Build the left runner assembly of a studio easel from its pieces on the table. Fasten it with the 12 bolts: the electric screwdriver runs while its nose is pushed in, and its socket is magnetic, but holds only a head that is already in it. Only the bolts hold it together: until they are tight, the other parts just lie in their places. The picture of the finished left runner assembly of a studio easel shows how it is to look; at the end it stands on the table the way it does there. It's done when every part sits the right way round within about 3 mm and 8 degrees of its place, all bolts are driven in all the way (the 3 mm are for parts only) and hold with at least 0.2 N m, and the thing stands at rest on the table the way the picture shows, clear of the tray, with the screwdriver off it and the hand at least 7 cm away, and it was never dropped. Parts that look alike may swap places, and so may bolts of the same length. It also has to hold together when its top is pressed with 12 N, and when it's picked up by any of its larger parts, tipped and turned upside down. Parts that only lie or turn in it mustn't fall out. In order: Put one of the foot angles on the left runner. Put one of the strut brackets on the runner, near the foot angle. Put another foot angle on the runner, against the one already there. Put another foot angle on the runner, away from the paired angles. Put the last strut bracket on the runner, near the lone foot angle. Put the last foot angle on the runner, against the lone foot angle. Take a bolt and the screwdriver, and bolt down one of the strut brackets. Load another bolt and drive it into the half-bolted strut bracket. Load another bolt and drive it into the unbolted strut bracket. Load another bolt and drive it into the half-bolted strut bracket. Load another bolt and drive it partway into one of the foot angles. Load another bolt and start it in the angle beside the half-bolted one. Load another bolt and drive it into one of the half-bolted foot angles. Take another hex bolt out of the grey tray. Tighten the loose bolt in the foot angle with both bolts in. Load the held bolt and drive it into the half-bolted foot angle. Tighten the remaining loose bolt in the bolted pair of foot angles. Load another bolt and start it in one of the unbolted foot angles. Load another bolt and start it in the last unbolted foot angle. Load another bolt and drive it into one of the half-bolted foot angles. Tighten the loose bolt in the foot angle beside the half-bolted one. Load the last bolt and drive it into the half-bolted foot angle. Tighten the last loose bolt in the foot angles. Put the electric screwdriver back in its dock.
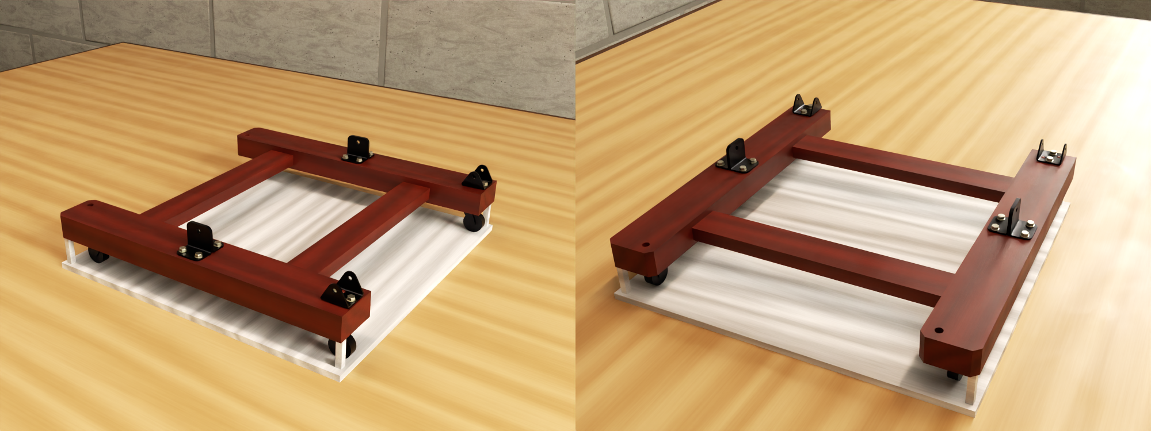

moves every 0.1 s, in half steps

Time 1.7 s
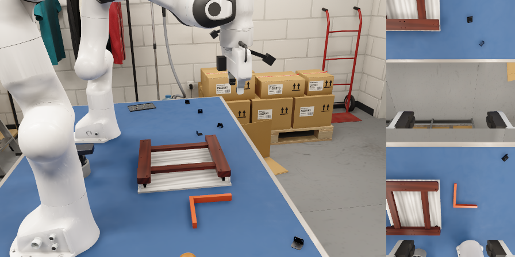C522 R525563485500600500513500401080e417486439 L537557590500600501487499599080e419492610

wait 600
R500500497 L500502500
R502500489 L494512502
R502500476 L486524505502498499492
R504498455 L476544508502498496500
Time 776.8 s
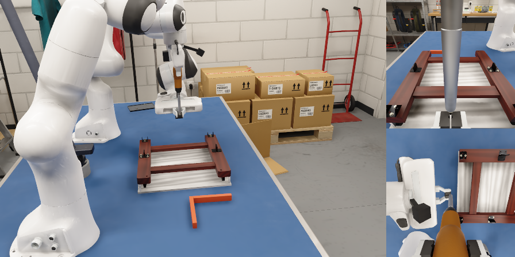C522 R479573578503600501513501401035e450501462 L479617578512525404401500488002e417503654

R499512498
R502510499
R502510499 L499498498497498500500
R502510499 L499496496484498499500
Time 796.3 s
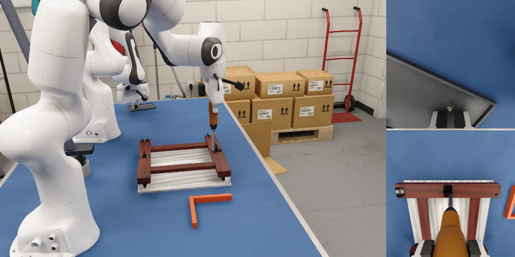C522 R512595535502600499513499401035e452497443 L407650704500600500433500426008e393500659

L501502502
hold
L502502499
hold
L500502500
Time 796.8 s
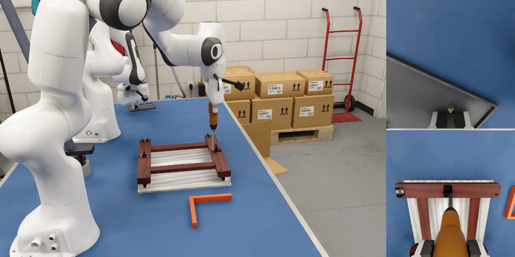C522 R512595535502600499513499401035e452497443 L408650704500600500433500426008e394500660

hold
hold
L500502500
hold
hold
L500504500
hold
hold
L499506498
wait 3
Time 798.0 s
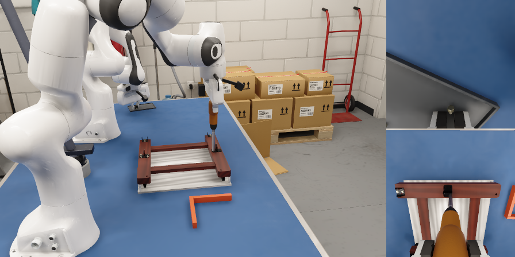C522 R512595535502600499513499401035e452497443 L407650704500600500433500426008e394500660

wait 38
R500502500 L500502500
L500500500
R500504500
R499506498
hold
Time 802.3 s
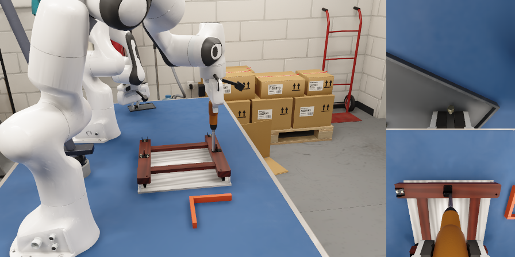C522 R512596535502600499513499401035e452497443 L407650704500600500433500426008e394500660

hold
R500504500
L500498500500500500492
hold
hold
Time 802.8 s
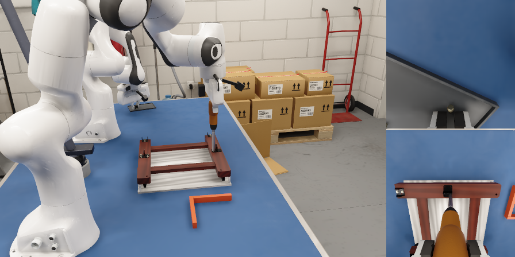C522 R512596535502600499513499401035e452497443 L407650704500600500433500426007e394500660

hold
hold
hold
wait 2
L500498500
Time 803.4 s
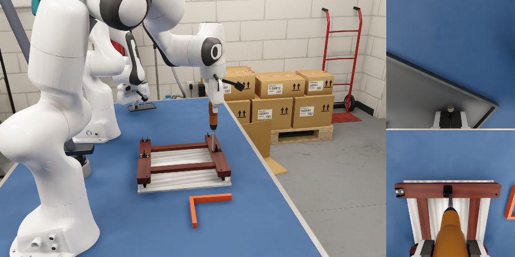C522 R512596535502600499513499401035e452497443 L407650704500600500433500426002e394500660

L503490498
L510480493497502500500
L524470485493504500500
L540464473487506500500
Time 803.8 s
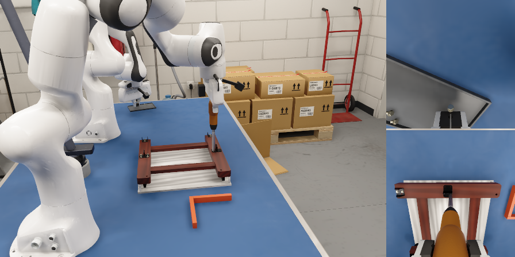C522 R512596535502600499513499401035e452497443 L411645702500600497432498427002e393497655

L559466459482510496500
L574472448478512494500
L583478444476512495500
L587480446474512495500
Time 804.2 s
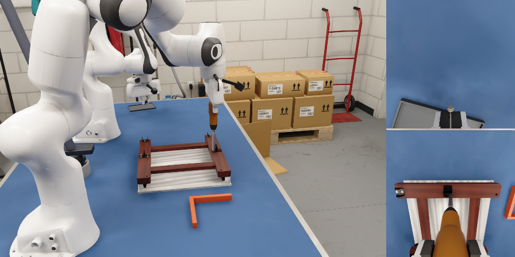C522 R512596535502600499513499401035e452497443 L426640691502598482426489434002e395493647

L588482445474514492500
L588484445474514492500
L587484443475512493500
L586484444474512492500e512506509
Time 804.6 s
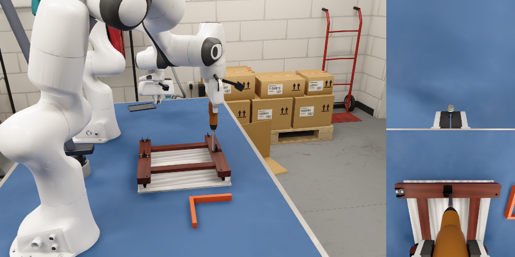C522 R512596535502600499513499401035e452497443 L443636681503594466420482442002e399493644

L583482444474512489500
L582482442474512489500
L581482438474512489500
L575484430474510489500
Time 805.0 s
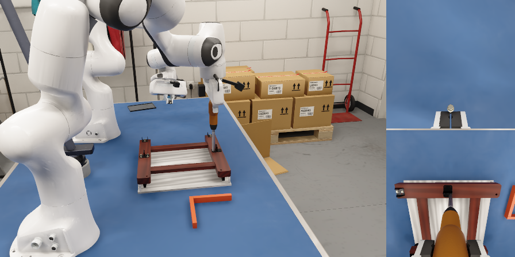C522 R512596535502600499513499401035e452497443 L462632666506585448413478455002e402494647

L567482423476510488500e507508517
L555482417476510488500
L541484410475508486500
L530484403475508486500
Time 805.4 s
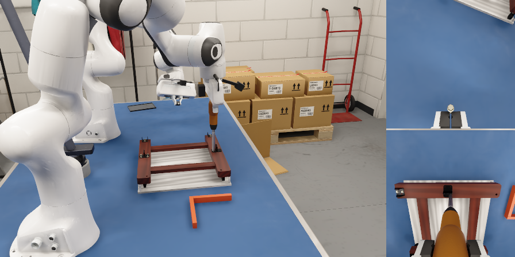C522 R512596535502600499513499401035e452497443 L472628648508575434409479465002e404495648

L521482400475508486500
L514480398475510486500e502500499
L508482397475508486500
L506482396475508486500
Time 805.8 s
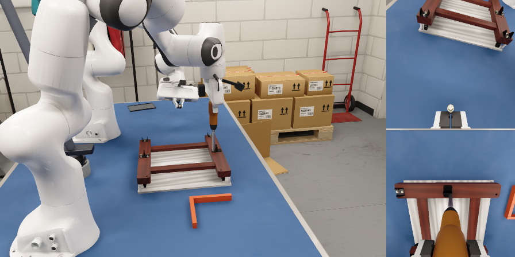C522 R512596535502600499513499401035e452497443 L475625626510561422405483475002e405495647

L507482398475508486500
L508482400475506486500e502512523
L507484398475506486500
L507484398477506485500
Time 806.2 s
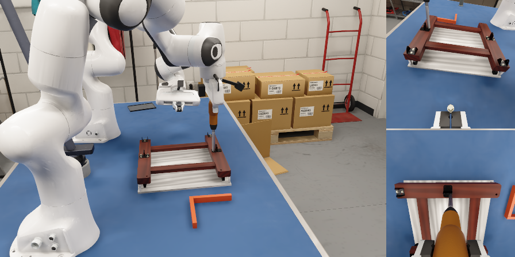C522 R512596535502600499513499401035e452497443 L476621607511548413402488481002e406497650

L505486399477506485500e514532549
L504486400477504485500
L505484406477502485500
L506484421480502487500
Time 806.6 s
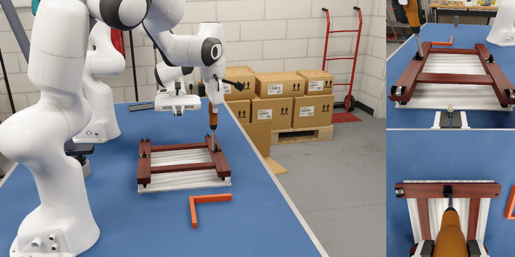C522 R512596535502600499513499401035e452497443 L477618586512531406401497486002e410504660

L504490445488502491500
L503494468494502495500
L502496486
hold
